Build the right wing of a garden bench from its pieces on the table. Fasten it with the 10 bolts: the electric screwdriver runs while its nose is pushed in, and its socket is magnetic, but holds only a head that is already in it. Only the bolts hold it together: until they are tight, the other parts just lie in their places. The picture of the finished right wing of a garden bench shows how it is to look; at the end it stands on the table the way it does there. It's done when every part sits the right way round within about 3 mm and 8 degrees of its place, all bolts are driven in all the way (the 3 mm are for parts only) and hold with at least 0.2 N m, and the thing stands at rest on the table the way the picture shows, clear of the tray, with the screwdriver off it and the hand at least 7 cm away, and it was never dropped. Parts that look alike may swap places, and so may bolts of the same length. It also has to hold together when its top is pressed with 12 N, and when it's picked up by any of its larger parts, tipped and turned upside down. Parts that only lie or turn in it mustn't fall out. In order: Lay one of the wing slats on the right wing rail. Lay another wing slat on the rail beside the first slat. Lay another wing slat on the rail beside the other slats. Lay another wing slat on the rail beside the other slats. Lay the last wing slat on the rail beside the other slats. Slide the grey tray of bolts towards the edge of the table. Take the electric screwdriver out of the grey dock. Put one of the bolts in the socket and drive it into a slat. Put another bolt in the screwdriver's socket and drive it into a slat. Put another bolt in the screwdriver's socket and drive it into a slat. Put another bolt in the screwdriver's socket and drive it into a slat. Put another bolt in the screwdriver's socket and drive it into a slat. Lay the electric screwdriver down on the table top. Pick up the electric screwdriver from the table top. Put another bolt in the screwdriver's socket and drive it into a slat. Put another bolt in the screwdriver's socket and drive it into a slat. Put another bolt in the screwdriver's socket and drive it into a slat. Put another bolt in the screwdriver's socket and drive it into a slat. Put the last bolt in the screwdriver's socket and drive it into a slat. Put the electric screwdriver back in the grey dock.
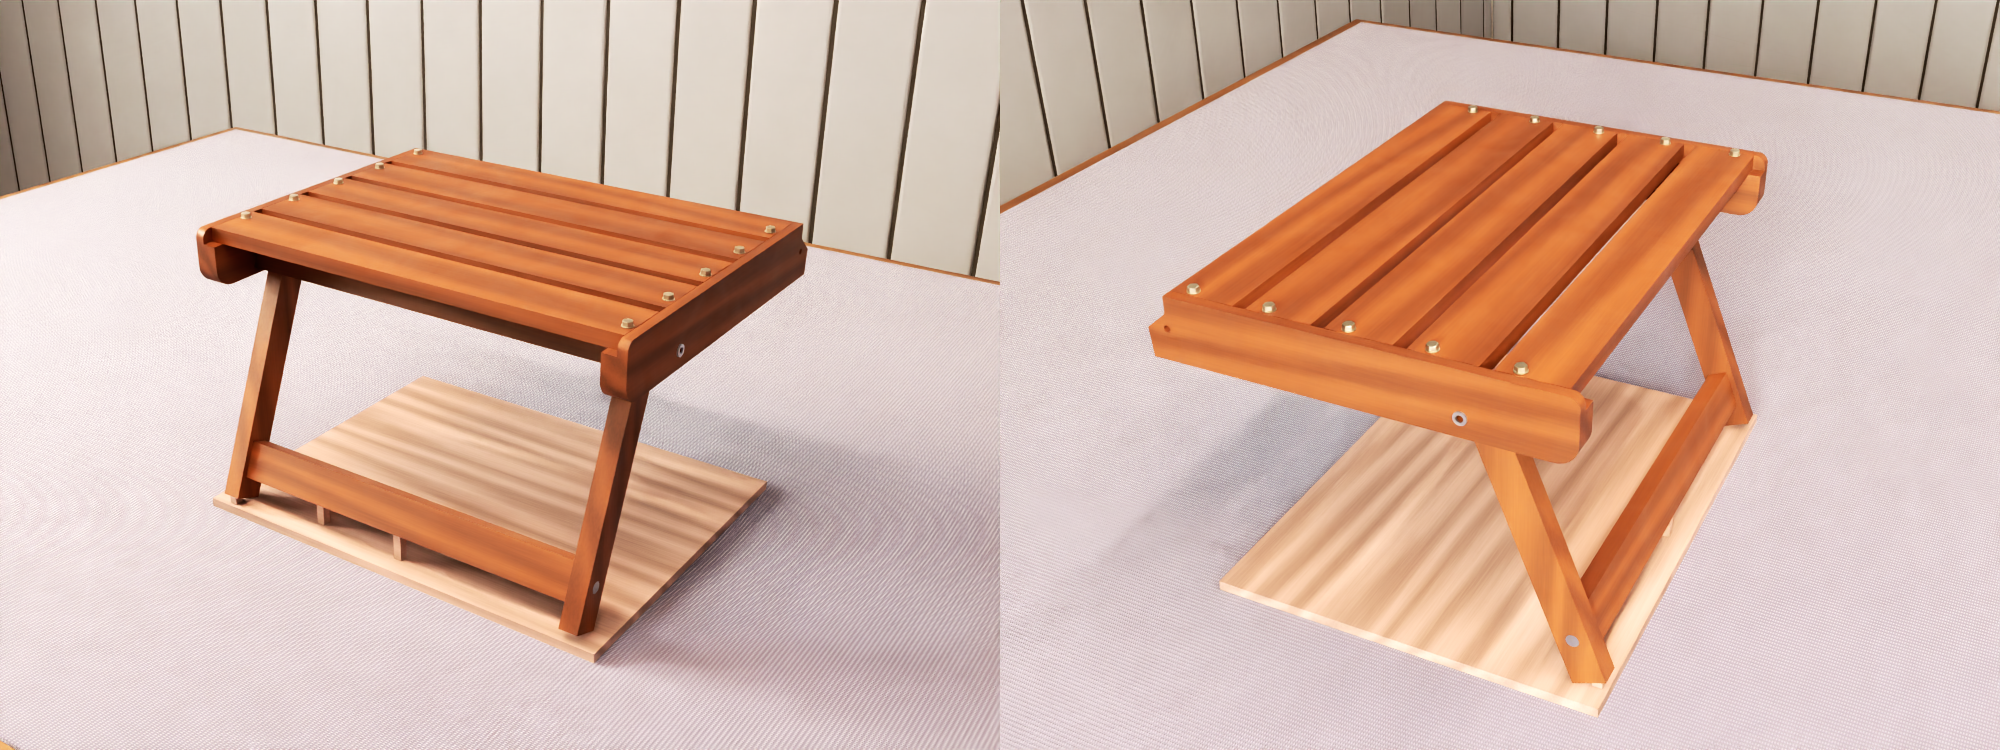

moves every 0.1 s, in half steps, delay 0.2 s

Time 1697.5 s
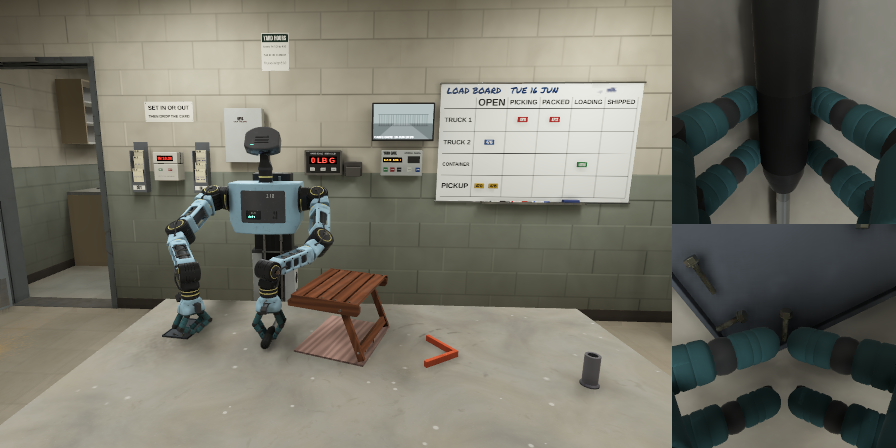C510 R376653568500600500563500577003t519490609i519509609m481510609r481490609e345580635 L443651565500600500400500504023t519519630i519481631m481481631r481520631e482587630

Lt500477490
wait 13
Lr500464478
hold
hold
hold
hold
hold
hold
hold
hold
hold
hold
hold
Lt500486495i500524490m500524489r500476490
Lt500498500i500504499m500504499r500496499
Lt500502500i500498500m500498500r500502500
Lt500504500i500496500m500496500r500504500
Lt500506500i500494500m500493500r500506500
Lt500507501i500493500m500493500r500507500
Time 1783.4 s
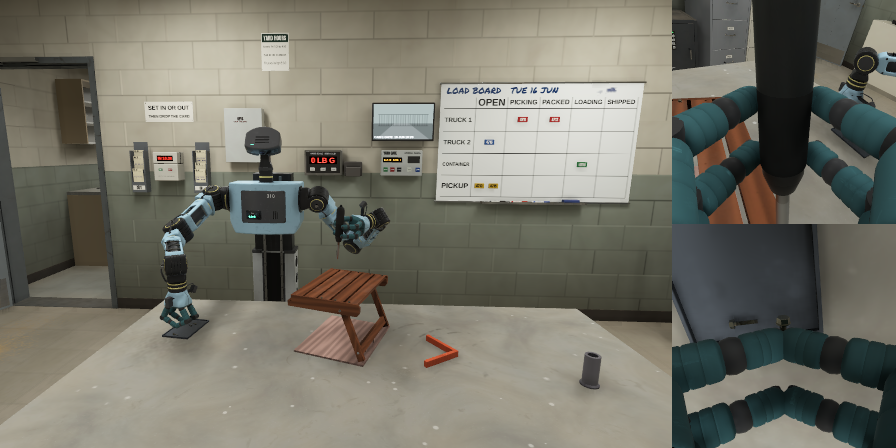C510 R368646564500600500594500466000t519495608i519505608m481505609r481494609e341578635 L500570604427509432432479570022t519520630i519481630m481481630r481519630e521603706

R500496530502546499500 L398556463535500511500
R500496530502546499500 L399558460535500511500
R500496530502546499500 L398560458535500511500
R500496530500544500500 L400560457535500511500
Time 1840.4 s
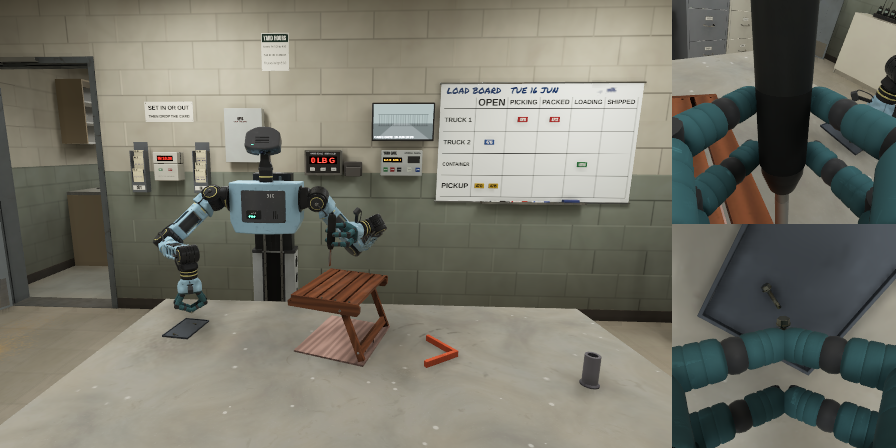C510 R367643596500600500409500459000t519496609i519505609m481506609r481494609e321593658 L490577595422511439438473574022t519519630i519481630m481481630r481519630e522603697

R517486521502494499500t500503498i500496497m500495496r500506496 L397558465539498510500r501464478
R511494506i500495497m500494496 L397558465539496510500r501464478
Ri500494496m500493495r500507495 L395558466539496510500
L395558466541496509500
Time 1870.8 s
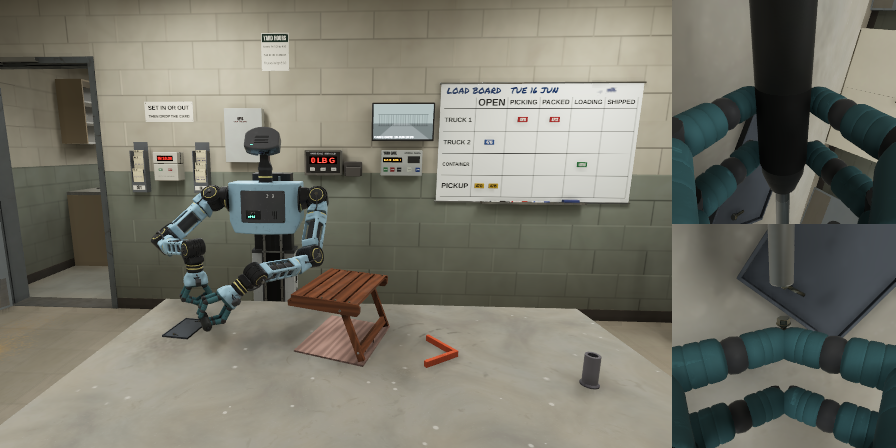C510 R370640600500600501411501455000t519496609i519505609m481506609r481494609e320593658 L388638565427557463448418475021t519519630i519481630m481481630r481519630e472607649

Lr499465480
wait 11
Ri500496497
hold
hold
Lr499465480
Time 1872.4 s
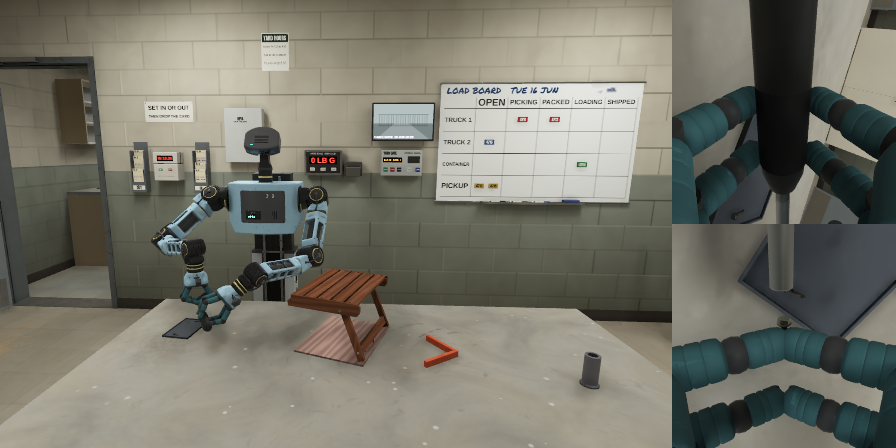C510 R370640600501600500411501455000t519496609i519505609m481506609r481494609e320593658 L388638565427557463448418475021t519519630i519481630m481481630r481519630e472607649

Lr499465480
Rt500502498 Lr499465480
Lr499465480
Lr499465480
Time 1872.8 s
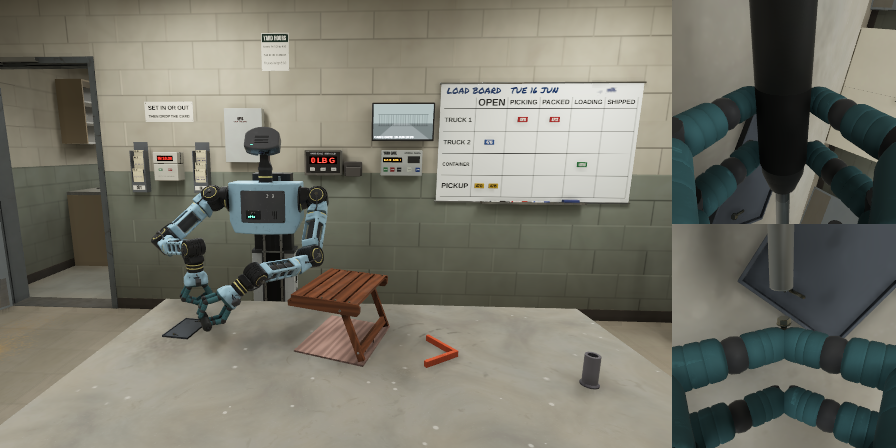C510 R370640600501600500411501455000t519496609i519505609m481506609r481494609e320593658 L388638565427557463448418475021t519519630i519481630m481481630r481519630e472607649

Lr499465480
Lr499465480
Lr499465480
Lr499465480
Lr499465480
Lr499465480
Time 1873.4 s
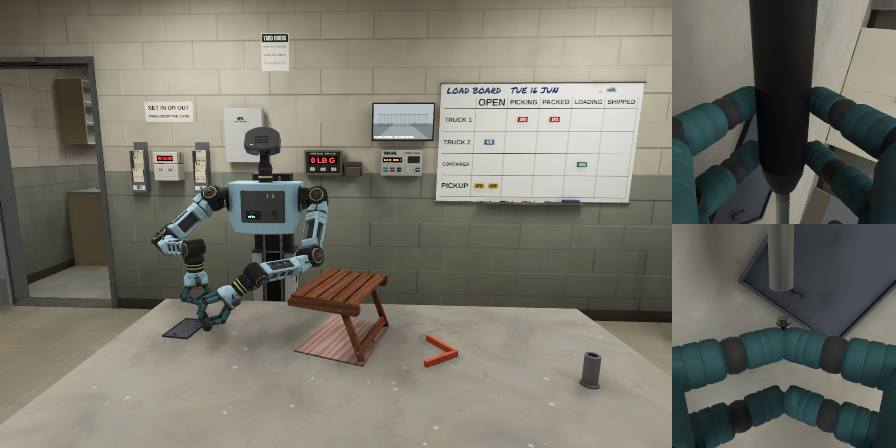C510 R370640600501600500411501455000t519496609i519505609m481506609r481494609e320593658 L388638565427557463448418475021t519519630i519481630m481481630r481519630e472607649

Lr499465480
Lr499465480
Lr499465480
R502498499 Lr499465480
R505498496 Lr499465480
R506498493 Lr499465480
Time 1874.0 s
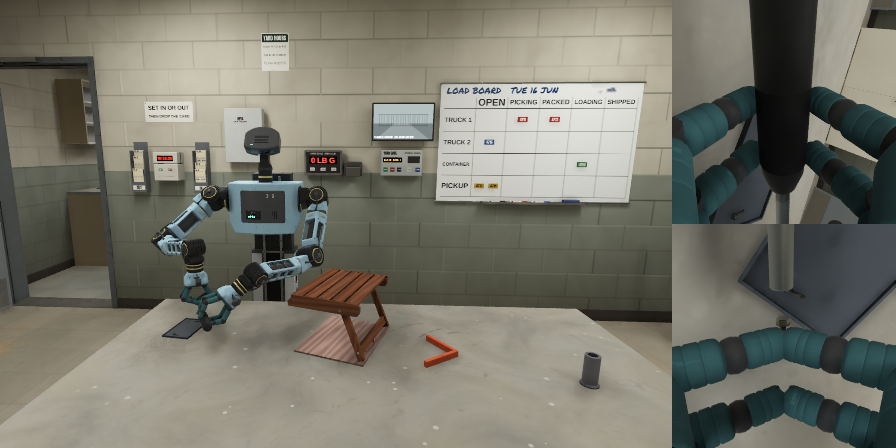C510 R370640600501600500411501455000t519495609i519505609m481506609r481494609e320593658 L388638565427557463448418475021t519519630i519481630m481481630r481519630e472607649

R508500492 Lm499537477r499465480
R507500491 Lm499537477r499465480
R508500492 Lm499537477r499465480
R506498493 Lm499537477r499465480
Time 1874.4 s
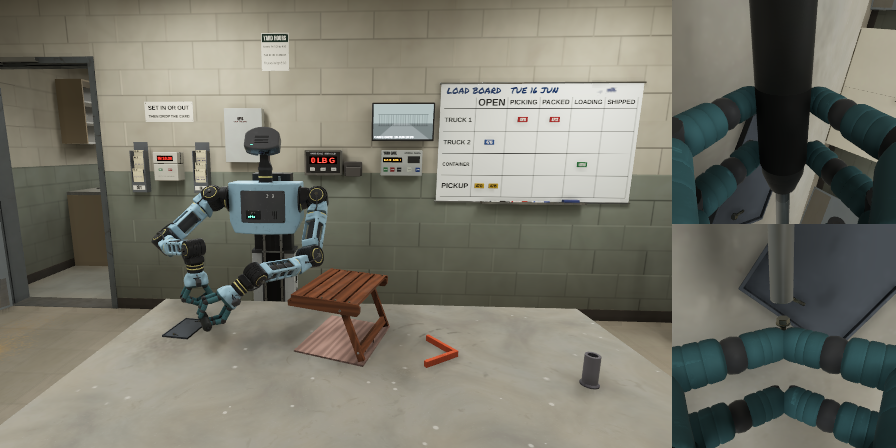C510 R371640598501600500411501455000t519495609i519505609m481506609r481494609e321593657 L388638565427557463448418475021t519519630i519481630m481481630r481519630e472607649

R507498495 Lm499537477r499465480
R505498496 Lm499537477r499465480
R505498496 Lm499537477r499465480
R505498496 Lm499537477r499465480
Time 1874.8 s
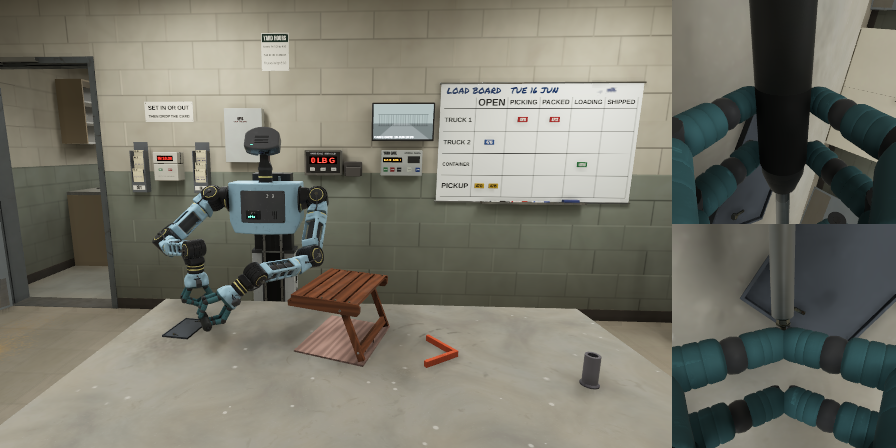C510 R372640597501600500411501455000t519495609i519505609m481506609r481494609e322593656 L388638565427557463448418475021t519519630i519481630m481481630r481519630e472607649

R505498496 Lm499537477r499465480
R505498496i500496498 Lm499537477r499465480
R505498496 Lm499537477r499465480
R505500496t500503498 Lm499537477r499465480
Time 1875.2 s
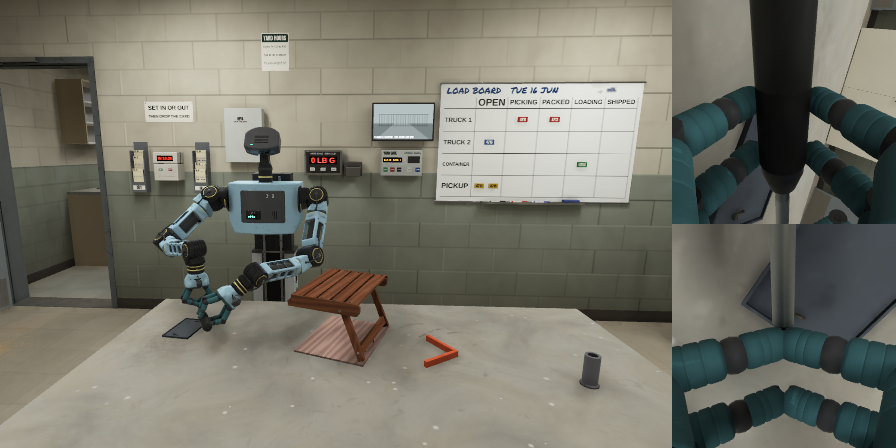C510 R372640596501600500411501455000t519495609i519505609m481506609r481494609e323593655 L388638565427557463448418475021t519519630i519481630m481481630r481519630e472607649

R505500496i500495497m500495497r500505497 Lm499537477r499465480
R505498496t500504497i500495496m500494496r500506496 Lm499537477r499465480
R505498496i500494496 Lm499537477r499465480
R505498496t500505496i500494495m500493495r500507495 Lm499537477r499465480
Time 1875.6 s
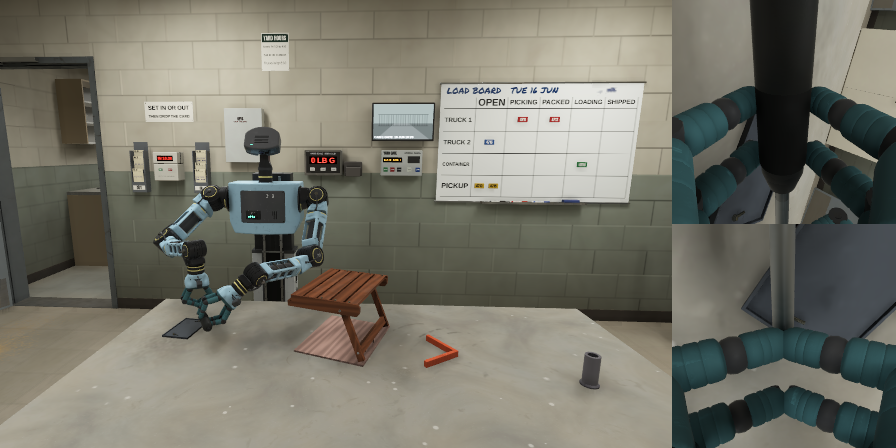C510 R372640595501600500411501455000t519495609i519505609m481506609r481494609e324593654 L388638564427557462448418475021t519519630i519481630m481481630r481519630e472607649

R505498496i500493495 Lm499537477r499465480
Ri500492494m500492494r500508494 Lm499537477r499465480
Rt500506496 Lm499537477r499465480
Lm499537477r499465480
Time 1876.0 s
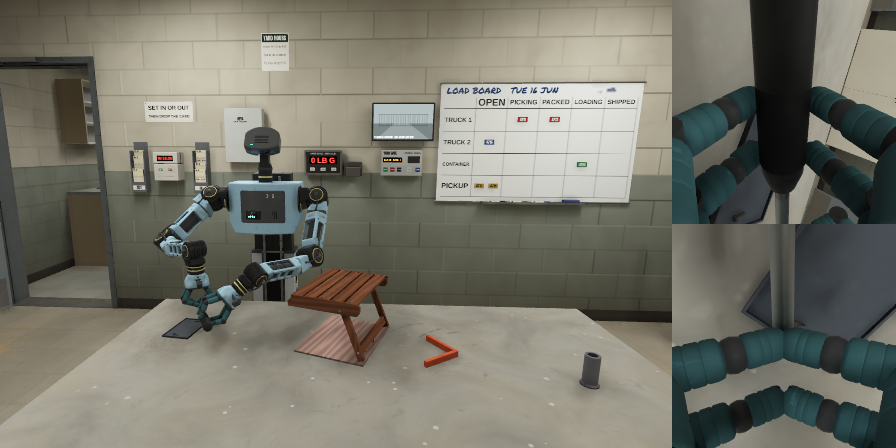C510 R373641594501600500411501455000t519495609i519505609m481506609r481494609e324593654 L388638564427557462448418475021t519519630i519481630m481481630r481519630e472607649

Lm499537477r499465480
Rm500491493r500509493 Lm499537477r499465480
Rt500506495i500491493 Lm499537477r499465480
Lm499537477r499465480
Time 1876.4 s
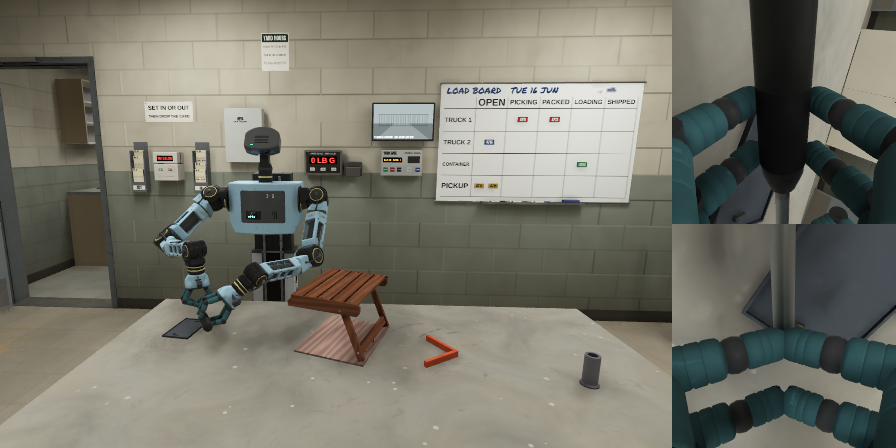C510 R373640594501600500411501455000t519496609i519505609m481505609r481495609e324593654 L388638564427557462448418475021t519519630i519481630m481481630r481519630e472607649

Lm499537477r499465480
Lm499537477r499465480
Rt500505496i500492494m500492494r500508494 Lm499537477r499465480
Lm499537477r499465480
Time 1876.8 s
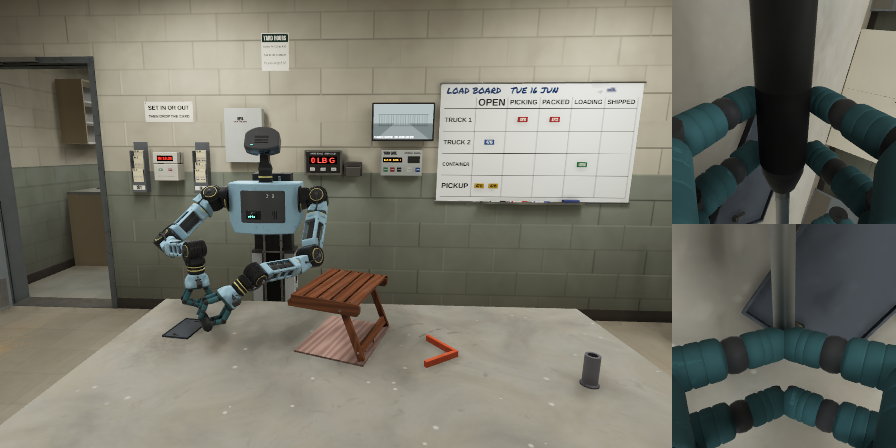C510 R373640594501600500411501455000t519496609i519505609m481505609r481495609e324593654 L388638564427557462448418475021t519519630i519481630m481481630r481519630e472607649

Lm499537477r499465480
Rt500506495i500491493m500491493r500509493 Lm499537477r499465480
Lm499537477r499465480
Lm499537477r499465480
